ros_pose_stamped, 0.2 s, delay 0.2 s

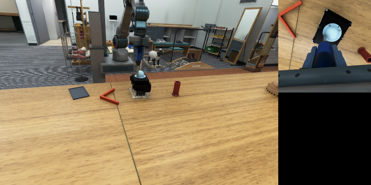R 66 -543 243, 0 -1 -100, 91 41 0, 33. Base. Camera -184 -1333 458, 28 84 -47, 95 -29 6
pose: {position: {x: 0.0661, y: -0.5433, z: 0.2431}, orientation: {x: 0.543, y: 0.840, z: -0.003, w: 0.002}}
gripper: {position: 0.0332}
base: {forward: 0.0000, left: 0.0000, turn_left: 0.000}

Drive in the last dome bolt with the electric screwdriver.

pose: {position: {x: 0.0661, y: -0.5434, z: 0.2357}, orientation: {x: 0.544, y: 0.839, z: -0.002, w: 0.001}}
gripper: {position: 0.0000}
base: {forward: 0.0001, left: -0.0001, turn_left: 0.000}
